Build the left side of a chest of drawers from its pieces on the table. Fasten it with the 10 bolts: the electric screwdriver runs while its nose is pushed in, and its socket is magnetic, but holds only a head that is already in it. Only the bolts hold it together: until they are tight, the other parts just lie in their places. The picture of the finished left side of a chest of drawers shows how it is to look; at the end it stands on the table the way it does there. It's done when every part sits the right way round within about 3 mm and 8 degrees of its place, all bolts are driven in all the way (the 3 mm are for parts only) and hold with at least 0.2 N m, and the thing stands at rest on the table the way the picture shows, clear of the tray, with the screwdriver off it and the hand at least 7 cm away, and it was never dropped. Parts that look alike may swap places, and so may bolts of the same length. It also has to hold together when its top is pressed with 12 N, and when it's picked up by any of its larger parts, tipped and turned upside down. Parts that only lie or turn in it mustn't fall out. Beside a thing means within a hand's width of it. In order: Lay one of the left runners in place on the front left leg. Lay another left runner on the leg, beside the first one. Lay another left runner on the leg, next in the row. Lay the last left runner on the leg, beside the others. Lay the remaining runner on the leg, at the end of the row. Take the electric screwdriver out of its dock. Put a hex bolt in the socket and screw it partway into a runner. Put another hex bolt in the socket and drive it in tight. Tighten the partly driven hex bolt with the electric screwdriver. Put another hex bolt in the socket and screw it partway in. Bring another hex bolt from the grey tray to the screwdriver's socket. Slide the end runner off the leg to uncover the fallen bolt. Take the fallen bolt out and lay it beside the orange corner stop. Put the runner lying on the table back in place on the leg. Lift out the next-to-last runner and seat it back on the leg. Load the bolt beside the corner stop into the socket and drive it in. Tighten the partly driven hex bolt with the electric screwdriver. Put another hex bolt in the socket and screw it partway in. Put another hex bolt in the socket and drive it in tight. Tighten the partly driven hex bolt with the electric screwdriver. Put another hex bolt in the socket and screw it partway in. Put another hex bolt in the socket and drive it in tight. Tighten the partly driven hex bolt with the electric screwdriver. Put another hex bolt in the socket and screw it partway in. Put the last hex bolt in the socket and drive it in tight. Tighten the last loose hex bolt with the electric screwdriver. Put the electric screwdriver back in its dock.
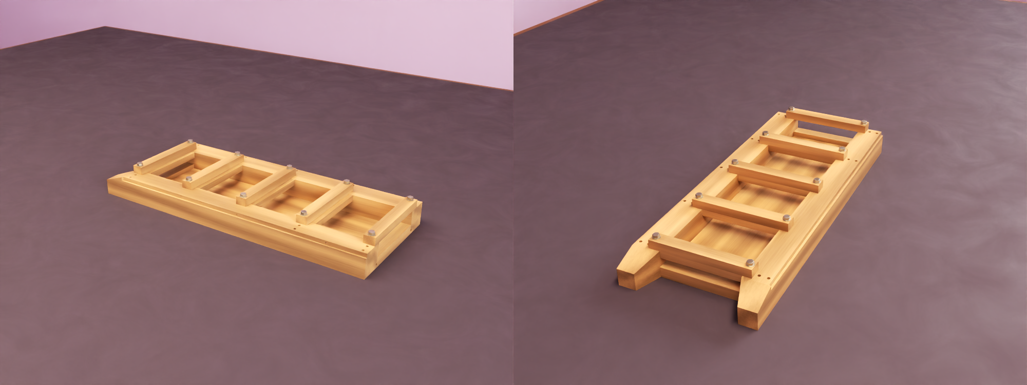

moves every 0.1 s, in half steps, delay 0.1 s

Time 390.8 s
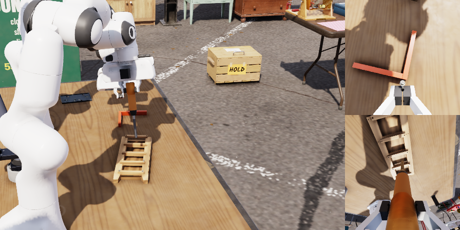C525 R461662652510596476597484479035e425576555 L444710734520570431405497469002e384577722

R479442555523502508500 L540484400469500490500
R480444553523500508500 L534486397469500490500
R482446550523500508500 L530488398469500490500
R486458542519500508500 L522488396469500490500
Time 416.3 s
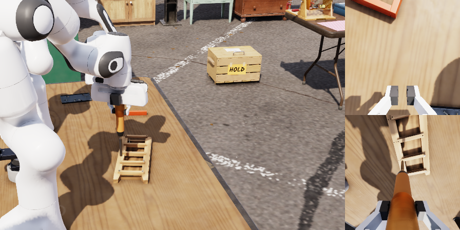C525 R455674618500600501597500477035e401567528 L419716768511593465411494455012e378575723

R500498502 L410516564532496512500
L411514560533494510500
L416516553531494510500
L425522542525496509500e495510524
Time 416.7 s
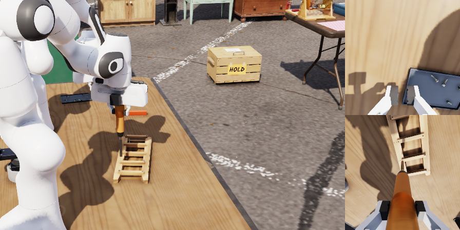C525 R455674618500600501597500477035e401567528 L401719782505599487413498450012e376575725

L441528531519498508500
L461530521513498505500
L480528510509498504500
L491522504
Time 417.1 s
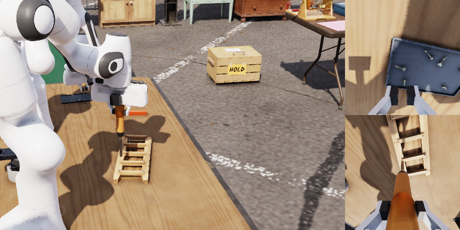C525 R455674618500600501597500477035e401567528 L389724788501600499415500448012e377579731

L500514500
L500506500500500500500
hold
hold
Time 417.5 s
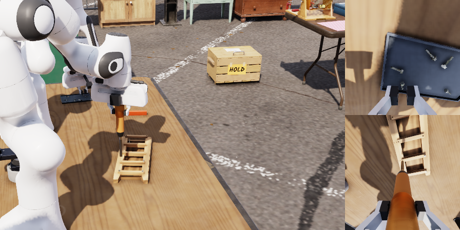C525 R455674618500600501597500478035e401567528 L389727788500600501415500448012e378580733

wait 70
R500496500
R500490502
R504482513
R509476528
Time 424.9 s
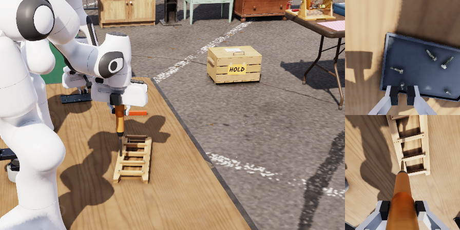C525 R455673619500600501597500477035e401567528 L389727788500600501414500448012e378580733

R513474547
R516472566
R517474581
R519476591
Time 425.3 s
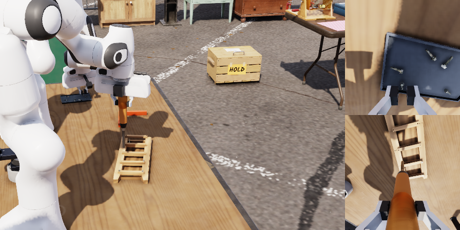C525 R458667630500600501597500477035e408567535 L389727788500600501414500448012e378580733

R518484595
R520492598
R522500598
R524506596
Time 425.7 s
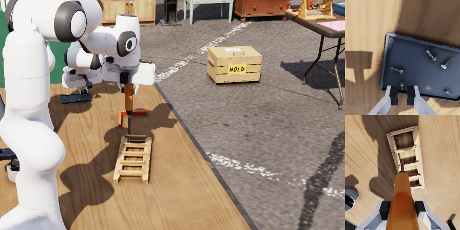C525 R462665651500600500597500477035e422573548 L389727788500600501414500448012e378580733

R522514596
R521518592
R519522581
R513524570
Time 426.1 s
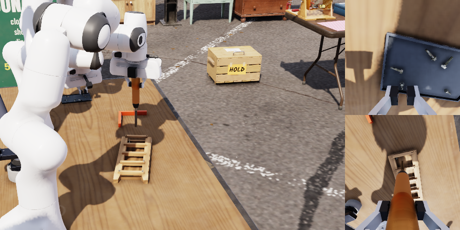C525 R467668671500600500597501477035e433583563 L389727788500600501414501448012e378580733

R508524553
R506518534
R505508517
R501502506
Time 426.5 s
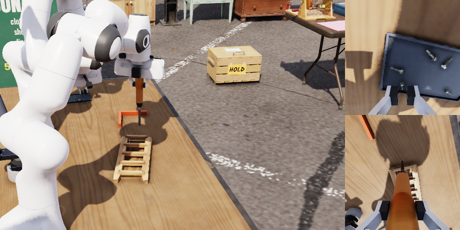C525 R469673681500600501597501477035e437590569 L389727788500600501414500448012e378580733

hold
hold
hold
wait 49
R500494498 L504496499
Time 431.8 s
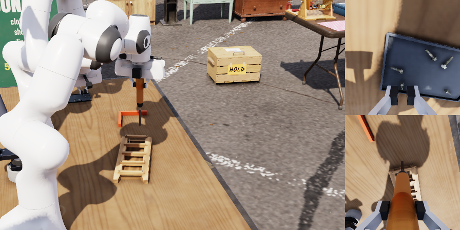C525 R469673681500600501597501477035e437590569 L389727788500600501414500448012e378580733

R501490494 L509490496502502500513
R504484480 L520484492502510500500
R507482465 L535484486500518500500
R513480443 L558482476500528500500
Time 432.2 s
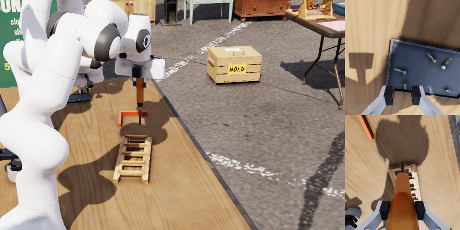C525 R469670677500600501597500478035e436587566 L394724786500600501411501454025e378578729

R515480423 L574484467500534500500
R518482408 L587486460500540500500
R517486401 L591492452500542500500
R519488402 L591494448500544500500
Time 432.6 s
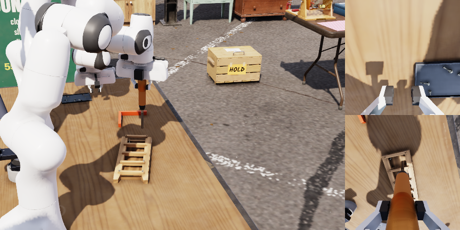C525 R473667658500600502597500478035e430577553 L411721778500600501402500482025e382577723

R518486406 L588494446498544500500
R521486404 L585494441498542500500
R521486404 L582492434500542498500
R521488404 L579492428500544498500
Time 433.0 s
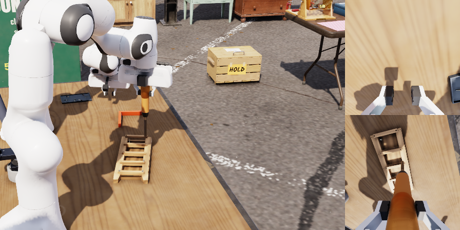C525 R477665638500600502597501478035e420570541 L430720765500600501401500514025e386576718

R521488404 L576492423498542498500
R521486404 L570492420498542500500
R523484405 L567490417500542500500
R521486404 L561490414500542500500
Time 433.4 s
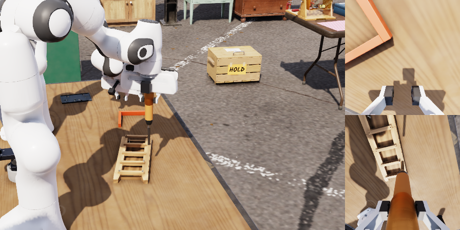C525 R482662617500600502598500478035e409567532 L445718748500600501411500545025e389576712

R518488406 L554492411498542498500
R512490417 L548494408498542498500
R509492431 L544494407498540500500
R506494448 L541492404500540500500
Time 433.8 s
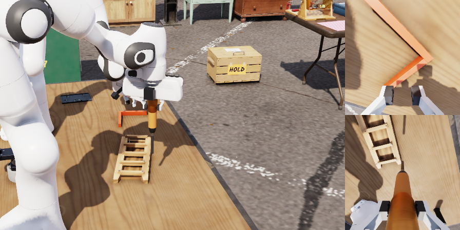C525 R485661599500600502597500478035e400566525 L456717728501600500429500570025e391576707

R503494464 L533492401500540500500
R501496482 L524494397498540500500
L518494398498540500500
L512494394498540498500
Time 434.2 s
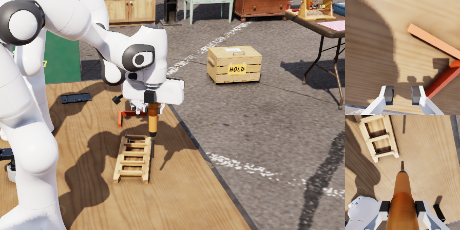C525 R485660594500600501597500477035e398566523 L462715706500600500454500589025e392575701

L510494394498540498500
L508496396498540500500
L510496398500540500500
L510500408500536500500
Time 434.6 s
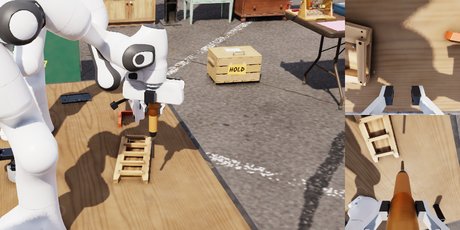C525 R485660594500600501597500478035e398566523 L464714683501600500482501598025e392575695

L509506422498530500500
L505516444498522500500
L503520466498514500500
L499520485
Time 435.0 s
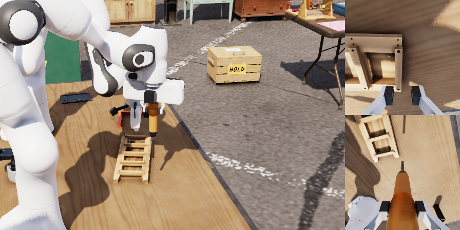C525 R485660594500600501597500478035e398566523 L466717670501600499500501600025e397578692

L498516498500502500500
L500510502
hold
hold
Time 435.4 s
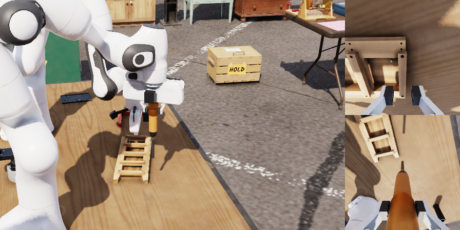C525 R486660594500600501597500477035e398566523 L465719670501600499501501600025e399579692

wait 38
L500506498
L498512498
L498518500502500500500
L500518500
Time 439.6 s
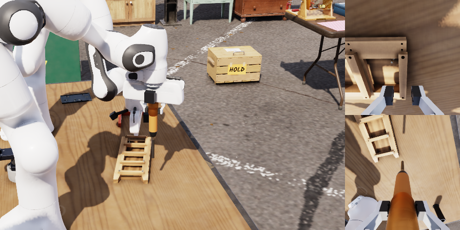C525 R485660594500600501597500477035e398566523 L465721670501600499501501600025e400580692

L500516500
L500512500
L498508500
L500506500
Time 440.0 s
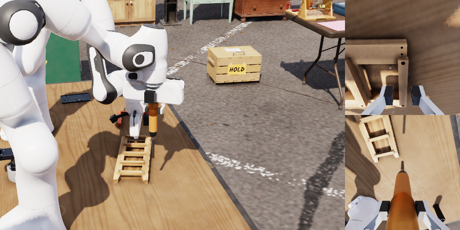C525 R485660594500600501597500478035e398566523 L465724670500600500501500600025e403582691

L500502500
L500500502500500500476
hold
L500500500
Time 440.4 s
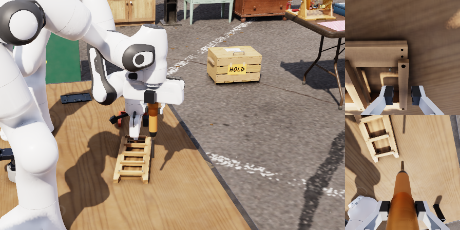C525 R485660594500600501597500477035e398566523 L465724670501600500501500600022e403582691

hold
hold
L500498500
L500496500
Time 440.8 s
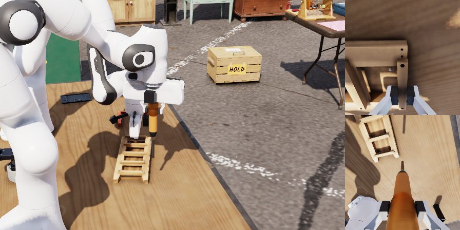C525 R485660594500600501597500478035e398566523 L465724670501600500501500600010e403582691

L500494500
L500492500
hold
L500498500
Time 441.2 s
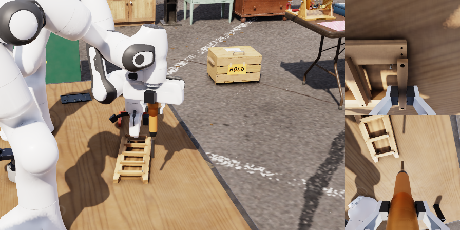C525 R485660594500600501597500477035e398566523 L465723670501600500501500600010e402581692

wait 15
L501500506
L500500512
L500498522
L500498531
